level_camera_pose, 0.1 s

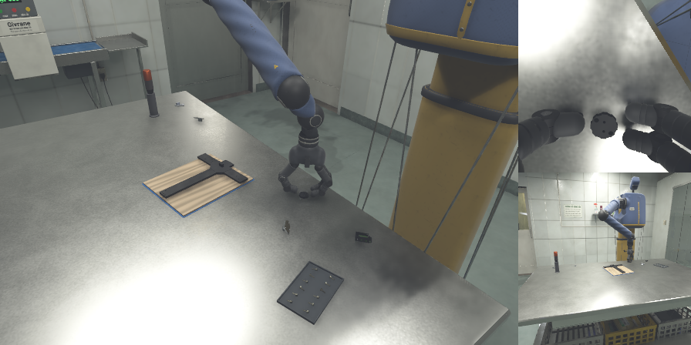R 147 661 913, 0 100 -3, 99 0 -11, 39, tips 0 -32 158, 15 30 160, -15 30 160. Base. Camera 669, 0 54 84, 100 0 0
R537665478500600497599500489039t500500500i500500500m500500500 B500500500

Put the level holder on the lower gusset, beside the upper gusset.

R537666478500600497599500489040
